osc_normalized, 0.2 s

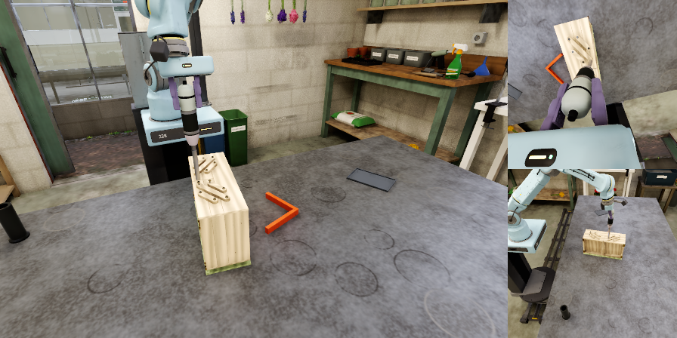R 706 -34 377, 26 -3 -97, -12 -99 0, 33. Base. Camera 1273 -111 521, -81 34 -48, 40 92 -2

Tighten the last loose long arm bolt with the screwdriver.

[-0.010, 0.005, 0.003, 0.000, 0.000, 0.000, 0.43, 0.000, 0.000, 0.000]
